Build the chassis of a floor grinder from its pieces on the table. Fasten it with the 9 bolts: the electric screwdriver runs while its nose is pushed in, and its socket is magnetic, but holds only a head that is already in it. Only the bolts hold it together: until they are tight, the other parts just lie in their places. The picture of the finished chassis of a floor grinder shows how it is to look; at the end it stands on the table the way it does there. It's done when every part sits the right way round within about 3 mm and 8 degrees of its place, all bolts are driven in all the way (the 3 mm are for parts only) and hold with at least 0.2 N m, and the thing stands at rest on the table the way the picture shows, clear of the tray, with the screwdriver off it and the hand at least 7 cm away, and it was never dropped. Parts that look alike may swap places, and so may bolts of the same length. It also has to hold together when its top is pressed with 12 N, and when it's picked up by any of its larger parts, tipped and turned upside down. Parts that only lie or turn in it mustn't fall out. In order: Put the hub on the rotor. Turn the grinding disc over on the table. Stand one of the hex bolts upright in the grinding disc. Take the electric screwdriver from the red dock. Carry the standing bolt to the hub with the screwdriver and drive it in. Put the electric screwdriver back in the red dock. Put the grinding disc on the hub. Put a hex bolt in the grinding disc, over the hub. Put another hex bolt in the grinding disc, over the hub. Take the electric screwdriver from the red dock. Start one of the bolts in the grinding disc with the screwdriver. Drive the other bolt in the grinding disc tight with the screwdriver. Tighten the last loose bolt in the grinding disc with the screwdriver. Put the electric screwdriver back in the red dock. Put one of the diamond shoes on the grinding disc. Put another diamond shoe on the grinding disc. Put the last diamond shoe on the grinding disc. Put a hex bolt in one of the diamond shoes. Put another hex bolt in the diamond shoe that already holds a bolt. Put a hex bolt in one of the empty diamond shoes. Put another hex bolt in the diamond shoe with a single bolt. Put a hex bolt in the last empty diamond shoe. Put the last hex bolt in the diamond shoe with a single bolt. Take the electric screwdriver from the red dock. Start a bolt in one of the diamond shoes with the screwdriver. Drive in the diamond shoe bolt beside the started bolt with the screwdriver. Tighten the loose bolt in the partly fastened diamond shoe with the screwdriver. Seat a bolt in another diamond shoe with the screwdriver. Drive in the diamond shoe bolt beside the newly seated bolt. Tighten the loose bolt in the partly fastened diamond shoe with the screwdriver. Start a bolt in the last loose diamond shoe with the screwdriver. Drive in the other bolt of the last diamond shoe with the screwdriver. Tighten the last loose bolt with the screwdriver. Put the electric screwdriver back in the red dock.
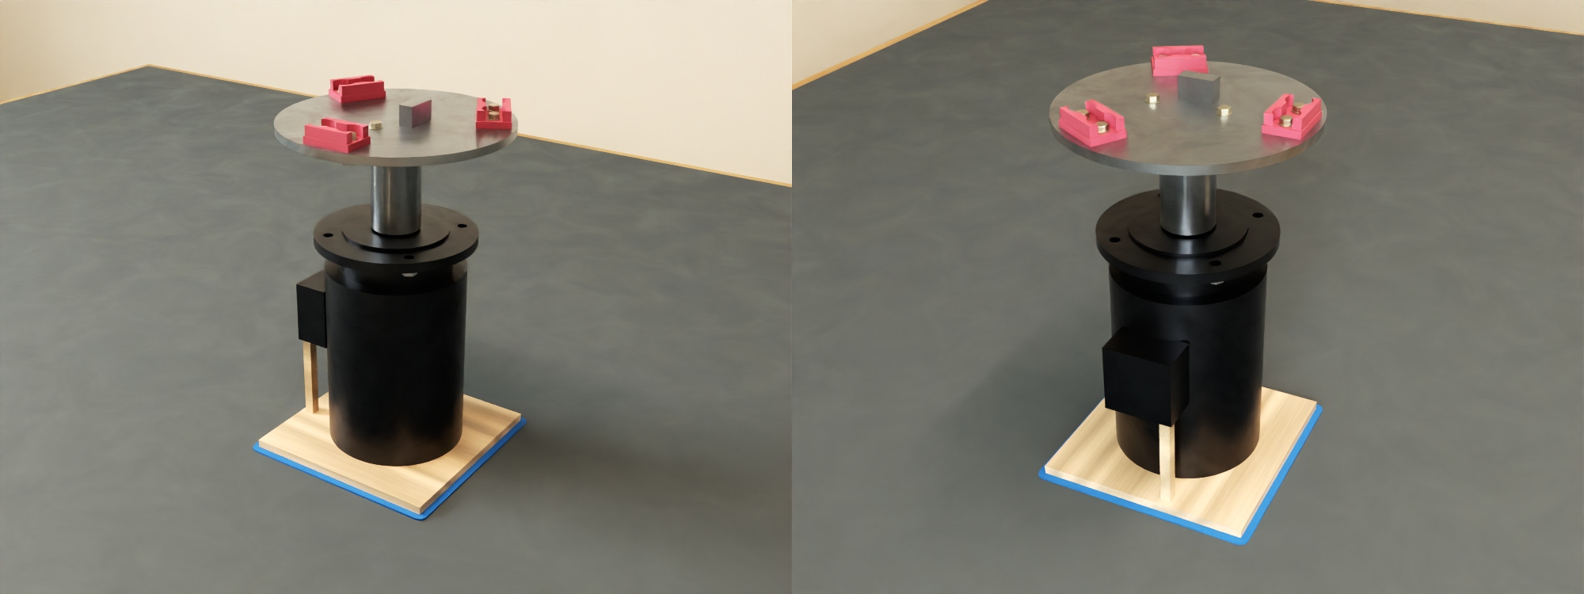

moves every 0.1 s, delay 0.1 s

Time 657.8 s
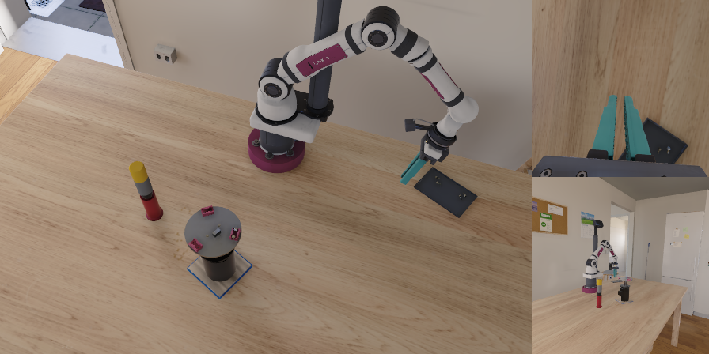C555 R599763431471595489532520593010

R549518526506508485500
R546518524506507486500
R538519520505506488500
R528520515504504491500
R516518509502502494500
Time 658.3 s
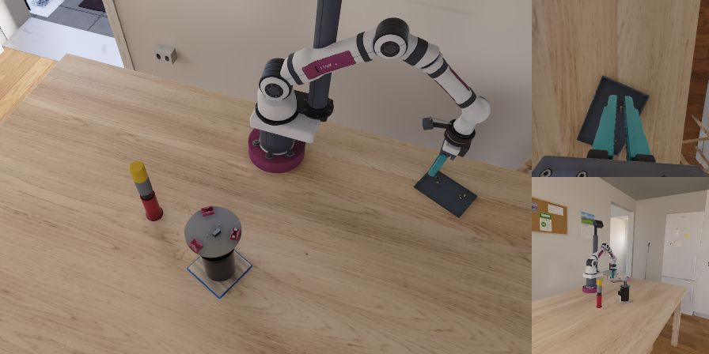C555 R620772442489599500545505589010

R506515504501501497500
R501509501
hold
hold
R500500500
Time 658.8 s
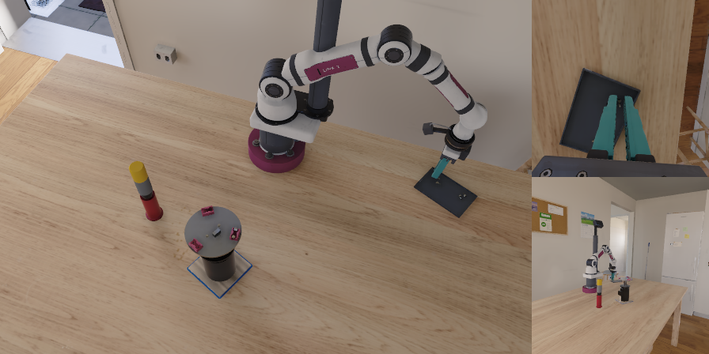C555 R624778445494600502547501588010

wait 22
R499503500500499500500
R498506500500497500500
R498507500
R499506500
R500505500
